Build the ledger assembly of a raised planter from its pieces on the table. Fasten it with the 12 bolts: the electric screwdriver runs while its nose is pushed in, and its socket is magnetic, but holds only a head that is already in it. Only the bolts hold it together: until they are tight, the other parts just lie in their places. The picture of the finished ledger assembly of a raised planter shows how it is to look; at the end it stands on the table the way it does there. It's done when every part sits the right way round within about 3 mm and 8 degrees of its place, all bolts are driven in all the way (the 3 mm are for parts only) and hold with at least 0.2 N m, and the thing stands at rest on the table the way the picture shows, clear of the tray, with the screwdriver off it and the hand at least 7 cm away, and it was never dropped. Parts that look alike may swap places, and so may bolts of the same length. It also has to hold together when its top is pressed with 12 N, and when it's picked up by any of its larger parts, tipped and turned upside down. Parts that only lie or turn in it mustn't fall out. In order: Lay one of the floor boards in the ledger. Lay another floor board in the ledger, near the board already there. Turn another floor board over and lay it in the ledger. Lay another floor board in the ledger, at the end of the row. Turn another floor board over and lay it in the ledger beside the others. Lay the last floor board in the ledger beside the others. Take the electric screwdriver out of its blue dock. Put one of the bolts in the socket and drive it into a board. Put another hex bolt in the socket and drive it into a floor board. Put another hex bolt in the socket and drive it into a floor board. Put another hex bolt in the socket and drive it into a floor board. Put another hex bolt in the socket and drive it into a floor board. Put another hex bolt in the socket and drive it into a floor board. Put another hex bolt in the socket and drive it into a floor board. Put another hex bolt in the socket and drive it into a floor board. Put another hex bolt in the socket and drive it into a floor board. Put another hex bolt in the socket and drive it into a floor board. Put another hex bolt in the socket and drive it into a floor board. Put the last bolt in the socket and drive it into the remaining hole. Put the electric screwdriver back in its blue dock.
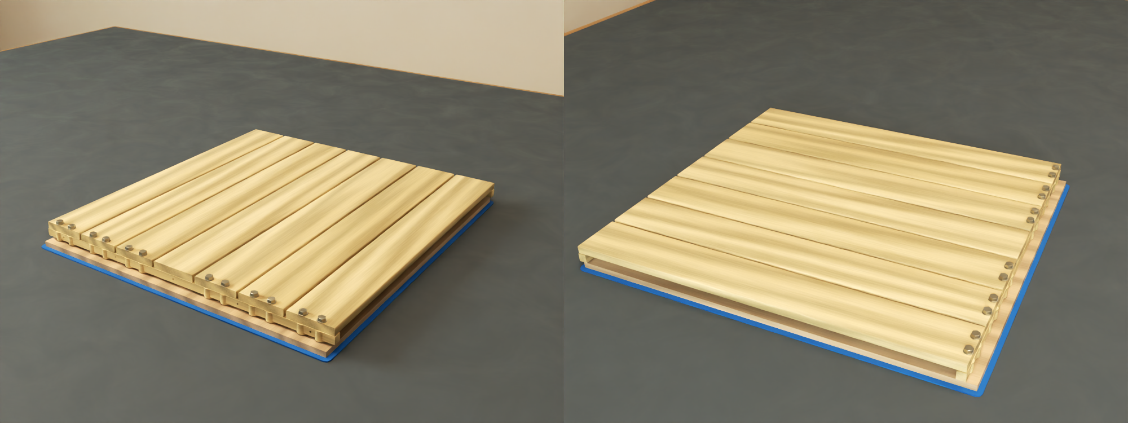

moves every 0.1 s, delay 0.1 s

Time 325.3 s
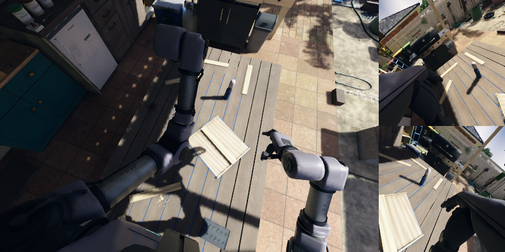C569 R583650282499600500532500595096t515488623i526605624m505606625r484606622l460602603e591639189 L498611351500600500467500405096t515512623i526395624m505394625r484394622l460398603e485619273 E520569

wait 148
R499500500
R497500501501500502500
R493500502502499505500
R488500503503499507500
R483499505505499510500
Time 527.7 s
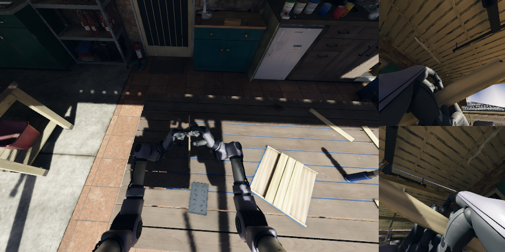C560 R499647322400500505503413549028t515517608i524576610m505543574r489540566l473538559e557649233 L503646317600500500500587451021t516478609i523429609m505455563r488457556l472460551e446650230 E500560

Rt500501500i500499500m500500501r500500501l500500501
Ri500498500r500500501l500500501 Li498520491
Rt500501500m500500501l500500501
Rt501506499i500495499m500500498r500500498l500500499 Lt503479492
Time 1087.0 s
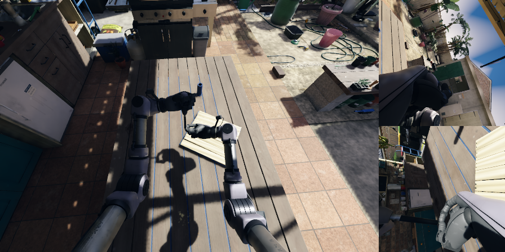C560 R495653330404485475472570566000t516541608i521552609m505544566r488541558l472539554e546644242 L508607338581470450443479420000t536439604i521464570m505465570r489469564l474468558e452631260 E500560

Li500492486m501492489r500487491l499491491
Li500492486m501492489r500487491l499491491
Li500492486m501492488r500487490l499491490
Li500492486m501492488r500487490l499491490
Li500492486m501492488r500487491l499491490
Li500492486m501492489r500487491l499491491
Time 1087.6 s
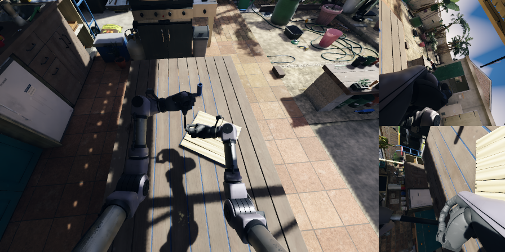C560 R495653330404485475471570566000t516541608i521552609m505544566r488541558l472539554e546644242 L508607338581470450443479420000t536439604i521464570m505465570r489469564l474468558e452631260 E500560

Li500492486m501491489r500487491l499491491
Li500492486m501492489r500487491l499491491
Li500492486m501492489r500487491l499491491
Li500492486m501492488r500487491l499491490
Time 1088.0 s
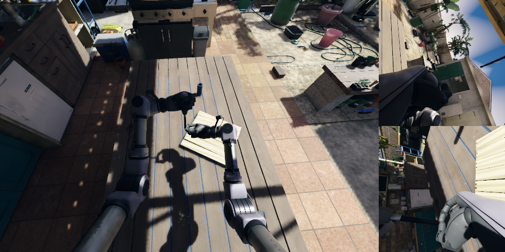C560 R495653330404485475471570566000t516541608i521552609m505544566r488541558l472539554e546644242 L508607338581470450443479420000t536439604i521464570m505465570r489469564l474468558e452631260 E500560

Li500492486m501492488r500487491l499491490
Li500492486m501492488r500487491l499491490
Li500492486m501492488r500487491l499491491
Li500492486m501492488r500487491l499491491
Li500492486m501492489r500487491l499491491
Li500492486m501492489r500487491l499491490
Li500492486m501492488r500487491l499491490
Li500492486m501492488r500487491l499491490
Li500492486m501492488r500487491l499491491
Li500492486m501492489r500487491l499491491
Li500492486m501492489r500487491l499491491
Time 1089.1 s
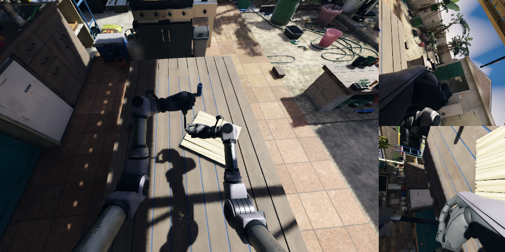C560 R495653330404485475471570566000t516541608i521553609m505544566r488541558l472539554e546644242 L508607338581470450443479420000t536439604i521464570m505465570r489469564l474468558e452631260 E500560

Li500492486m501492489r500487491l499491490
Li500492486m501492488r500487491l499491490
Li500492486m501492488r500487491l499491490
Li500492486m501492488r500487491l499491491
Li500492486m501492489r500487491l499491491
Li500492486m501492489r500487491l499491491
Li500492486m501492489r500487491l499491491
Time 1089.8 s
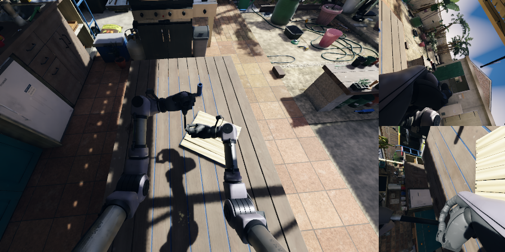C560 R495653330404485475471570566000t516541608i521552609m505544566r488541558l472539554e546644242 L508607338581470450443479420000t536439604i521464570m505465570r489469564l474468558e452631260 E500560

Li500492486m501492488r500487491l499491490
Li500492486m501492488r500487491l499491490
Ri500497498 Li500492486m501492488r500487491l499491490
Rt500501500i500499499 Li500492486m501492489r500487491l499491491
Rt500499500i500501500 Li500492486m501492489r500487491l499491491
Li500492486m501492489r500487491l499491491
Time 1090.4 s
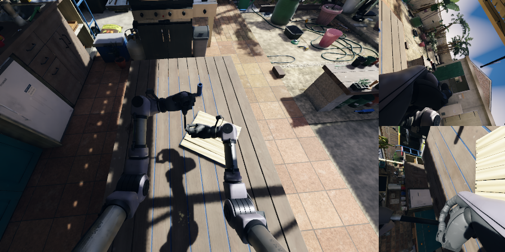C560 R495653330404485475471570566000t516541608i521553609m505544566r488541558l472539554e546644242 L508607338581470450443479420000t536439604i521464570m505465570r489469564l474468558e452631260 E500560

Rt500498500i500501500 Li500492486m501492488r500487491l499491491
Rt500498500i500501500 Li500492486m501492488r500487491l499491490
Rt500496500i500503500 Li500492486m501492488r500487491l499491490
Rt500496500i500504500m500500502r500499502l500499501 Li500492486m501492489r500487491l499491490
Rt500496500m500499505r500499504l500499503 Li500492486m501492489r500487491l499491491
Ri500503501m500500506r500499505l500499504 Li500492486m501492489r500487491l499491491
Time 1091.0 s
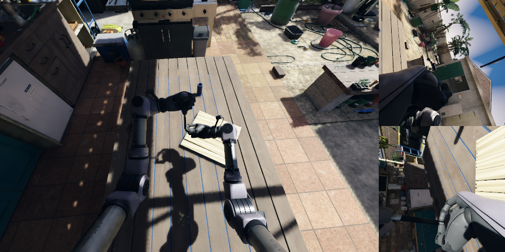C560 R495653330404485475471570566000t516536608i522557609m505544568r489540560l473538555e546644242 L508607338581470450443479420000t536439604i521464570m505465570r489469564l474468558e452631260 E500560

Rt499498501m500500505r500500505l500499504 Li500492486m501492488r500487491l499491491
R504503501t499496501i500503501m500500503l500499503 Li500492486m501492488r500487491l499491491
R510505501m500500502r500500502 Li500492486m501492488r500487491l499491491
R523507500i500502500l500500501 Li500492486m501492489r500487491l499491490
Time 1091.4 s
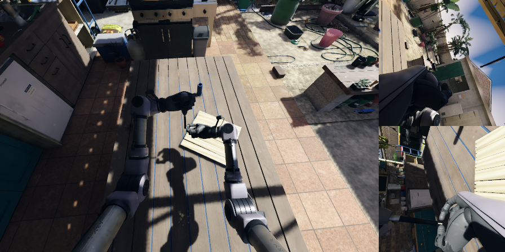C560 R496654330404485475471570566004t515533608i522560610m505543573r489540565l473537559e547644242 L508607338581470450443479420000t536439604i521464570m505465570r489469564l474468558e452631260 E500560

R534508500501500499500r500500501 Li500492486m501492489r500487491l499491490
R537510504504498496500 Li500492486m501492489r500487491l499491490
R534511509507495492500 L500502500501499501500i500492486m501492488r500487491l499491491
R524509513510493489500 L501514502505495501500i500492486m501492488r500487491l499491491
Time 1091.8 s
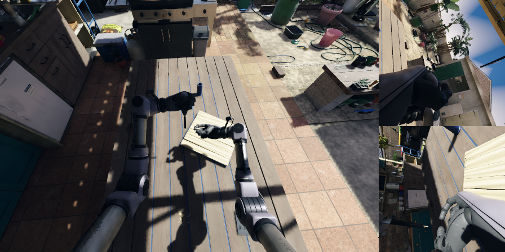C560 R511659332405493471474568569006t515531609i522561610m505544574r489540566l473538559e559643245 L508607338582471451444479420000t536439604i521464570m505465570r489469564l474468558e452631260 E500560

R514508513511493488500 L502527503509491502500i500492486m501492488r500487491l499491491
R509508512511494487500 L502536502511489503500i500492486m501492489r500487491l499491491
R508508512511494487500 L502539502513487503500i500492486m501492489r500487491l499491491
R507507513511493488500 L503540503513487502500i500492486m501492489r500487491l499491490
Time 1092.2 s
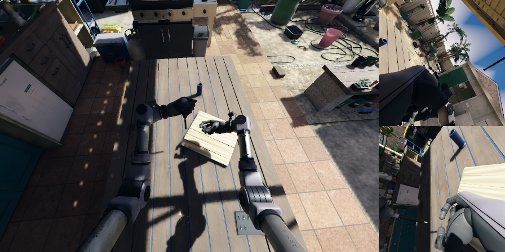C560 R516663336408513463478561576006t515531609i522561610m505544574r489540566l473538559e560639252 L509620339588479458456490411000t536439604i521464570m505465570r489469564l474468558e453635256 E500560

R508507513511493487500 L504542503513487502500i500492486m501492488r500487491l499491490
R507507513512493487500 L503542503511489503500i500492486m501492488r500487491l499491490
R506507512512494487500 L501539501508492502500i500492486m501492489r500487491l499491491
R506507512511494487500 L500534501504495501500i500492486m501492489r500487491l499491491
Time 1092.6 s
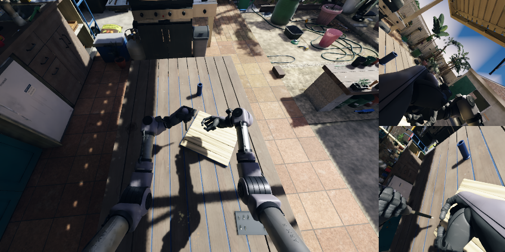C560 R520667341417536458479550584006t515531609i522561610m505544574r489540566l473538559e558633259 L510639341595488471472505404000t536439604i521464570m505465570r489469564l474468558e454639250 E500560

R506507512511493487500 L500528501i500492486m501492489r500487491l499491491
R507507512512493488500 L500515501500499501500i500492486m501492489r500487491l499491491
R507507512512493487500 Li500492486m501492488r500487491l499491491
R507508511511494487500 L500500500i500492486m501492488r500487491l499491491
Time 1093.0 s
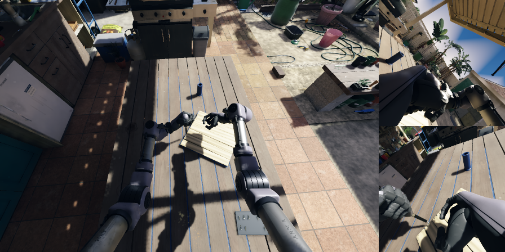C560 R523671347430558458479539590006t515531609i522561610m505544574r489540566l473538559e556629263 L510648341596489475475508403000t536439604i521464570m505465570r489469564l474468558e453639251 E500560

R506508511511494487500 Li500492486m501492489r500487491l499491491
R505508511511493488500 Li500492486m501492489r500487491l499491491
R505508511512493488500 Li500492486m501492489r500487491l499491491
R506508511512494487500 Li500492486m501492488r500487491l499491491
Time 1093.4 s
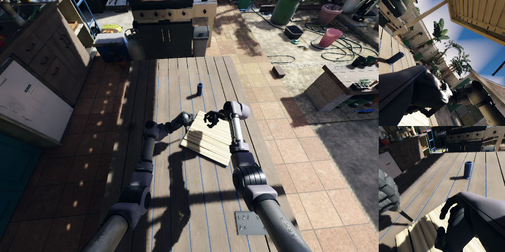C560 R527676352449579465475526593006t515531609i522561610m505544574r489540566l473538559e552625266 L510648341596489475475507403000t536439604i521464570m505465570r489469564l474468558e453639251 E500560

R506508510511494487500 Li500492486m501492488r500487491l499491491
R506508510511493488500 Li500492486m501492489r500487491l499491491
R507508511512493487500 Li500492486m501492489r500487491l499491491
R506508510512494487500 Li500492486m501492489r500487491l499491491
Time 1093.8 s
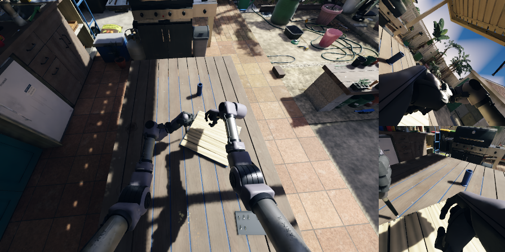C560 R530680357466590474470516594006t515531609i522561610m505544574r489540566l473538559e550625267 L511648341596489475475507403000t536439604i521464570m505465570r489469564l474468558e453639251 E500560

R505509509512494487500 Li500492486m501492488r500487491l499491491
R506509510511493487500 Li500492486m501492488r500487491l499491491
R507510511511493488500 Li500492486m501492489r500487491l499491490
R506509511511494488500 L500499501501500501500i500492486m501492489r500487491l499491490
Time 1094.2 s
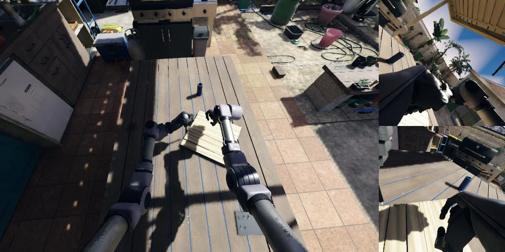C560 R534684362486598488463506593006t515531609i522561610m505544574r489540566l473538559e547625266 L510648341596489475475507403000t536439604i521464570m505465570r489469564l474468558e453639251 E500560

R504510509511494489500 Li500492486m501492489r500487491l499491491
R501506505506496494500 Li500492486m501492489r500487491l499491491
R501502502502499498500 Li500492486m501492489r500487491l499491491
R501500501 Li500492486m501492488r500487491l499491491
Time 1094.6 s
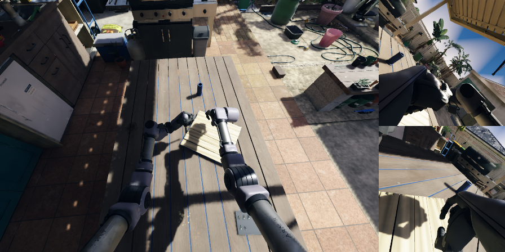C560 R536687365499600500457500590006t515531609i522561610m505544574r489540566l473538559e545625266 L510648341596489475475508403000t536439604i521464570m505465570r489469564l474468558e453639251 E500560

Li500492486m501492488r500487491l499491491
L500500500i500492486m501492489r500487491l499491491
Li500492486m501492489r500487491l499491491
Li500492486m501492489r500487491l499491491
Li500492486m501492488r500487491l499491491
Li500492486m501492488r500487491l499491491
Li500492486m501492489r500487491l499491491
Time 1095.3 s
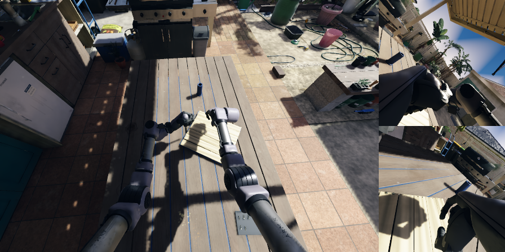C560 R536687365499600500457500590006t515531609i522561610m505544574r489540566l473538559e545625265 L510648341596489475475508403000t536439604i521464570m505465570r489469564l474468558e453639251 E500560

Li500492486m501492489r500487491l499491490
Li500492486m501492489r500487491l499491490
Li500492486m501492489r500487491l499491491
Li500492486m501492489r500487491l499491491
Li500492486m501492489r500487491l499491491
Li500492486m501492488r500487491l499491491
Li500492486m501492488r500487491l499491491
Li500492486m501492489r500487491l499491491
Li500492486m501492489r500487491l499491491
Li500492486m501492489r500487491l499491491
Li500492486m501492488r500487491l499491491
Li500492486m501492488r500487491l499491491
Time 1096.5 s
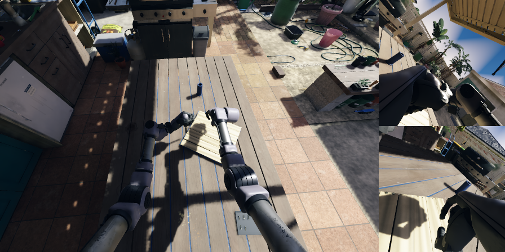C560 R536687365499600500457500590006t515531609i522561610m505544574r489540566l473538559e545625265 L510648341596489475475508403000t536439604i521464570m505465570r489469564l474468558e453639251 E500560

Li500492486m501492489r500487491l499491491
Li500492486m501492489r500487491l499491490
Li500492486m501492489r500487491l499491490
Li500492486m501492489r500487491l499491491
Li500492486m501492489r500487491l499491491
Li500492486m501492489r500487491l499491491
Li500492486m501492488r500487491l499491491
Li500492486m501492488r500487491l499491491
Li500492486m501492489r500487491l499491491
Li500492486m501492489r500487491l499491491
Li500492486m501492489r500487491l499491491
Li500492486m501492488r500487490l499491491
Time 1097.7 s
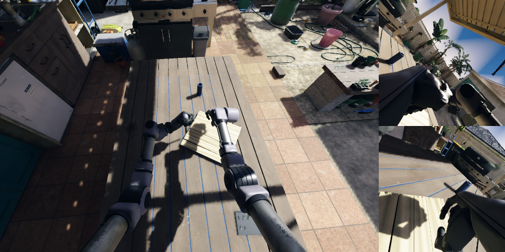C560 R536687365499600500457500590006t515531609i522561610m505544574r489540566l473538559e545625265 L510648341596489475475508403000t536439604i521464570m505465570r489469564l474468558e453639251 E500560

Li500492486m501492488r500487490l499491491
Li500492486m501492489r500487491l499491491
Li500492486m501492489r500487491l499491491
Li500492486m501492489r500487491l499491491
Li500492486m501492489r500487491l499491491
Li500492486m501492489r500487491l499491491
Li500492486m501492489r500487491l499491491
L500502500i500492486m501492489r500487491l499491491
L500506500i500492486m501492489r500487491l499491490
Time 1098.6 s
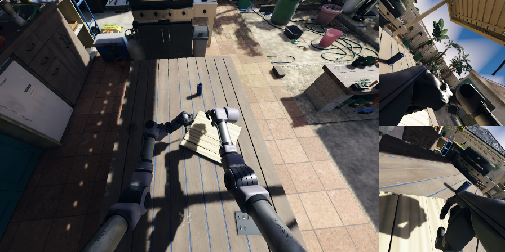C560 R536687365499600500457500590006t515531609i522561610m505544574r489540566l473538559e545625265 L510649341596489475475508403000t536439604i521464570m505465570r489469564l474468558e453639251 E500560

L500508501i500492486m501492488r500487491l499491490
L500506501i500492486m501492488r500487491l499491491
L500504500i500492486m501492489r500487491l499491491
Li500492486m501492489r500487491l499491491
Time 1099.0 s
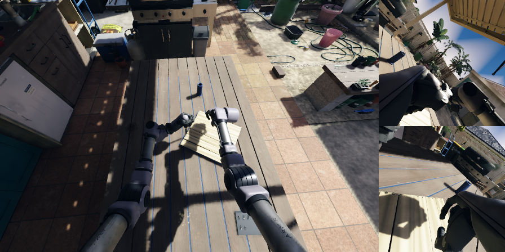C560 R536687365499600500457500590006t515531609i522561610m505544574r489540566l473538559e545625265 L511651341596489475475508403000t536439604i521464570m505465570r489469564l474468558e452638252 E500560

Li500492486m501492489r500487491l499491491
Li500492486m501492489r500487491l499491491
Li500492486m501492489r500487491l499491491
Li500492486m501492489r500487491l499491491
Li500492486m501492489r500487491l499491491
Li500492486m501492489r500487491l499491491
Li500492486m501492489r500487491l499491491
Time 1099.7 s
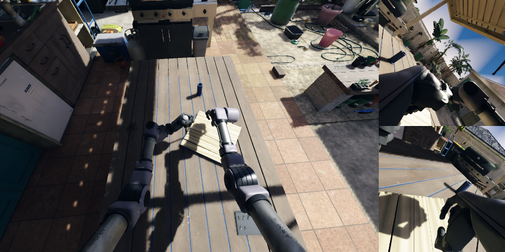C560 R536687365499600500457500590006t515531609i522561610m505544574r489540566l473538559e545625265 L511652341596489475475508403000t536439604i521464570m505465570r489469564l474468558e452638252 E500560

Li500492486m501492489r500487491l499491491
Li500492486m501492488r500487491l499491491
Li500492486m501492488r500487491l499491491
Li500492486m501492489r500487491l499491491
Li500492486m501492489r500487491l499491491
Li500492486m501492489r500487491l499491491
Li500492486m501492489r500487491l499491491
Li500492486m501492489r500487491l499491491
Li500492486m501492488r500487491l499491491
L499500500i500492486m501492488r500487491l499491491
Li500492486m501492489r500487491l499491490
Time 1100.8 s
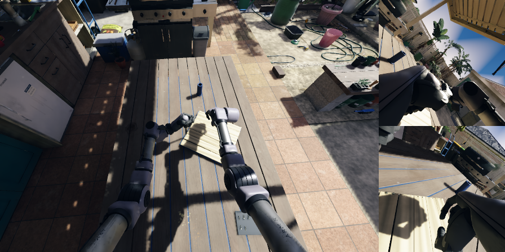C560 R536687365499600500457500590006t515531609i522561610m505544574r489540566l473538559e545625265 L511652341596489475475508403000t536439604i521464570m505465570r489469564l474468558e452638252 E500560

L499501500i500492486m501492489r500487491l499491490
Li500492486m501492489r500487491l499491491
Li500492486m501492489r500487491l499491491
L500499501i500492486m501492489r500487491l499491491
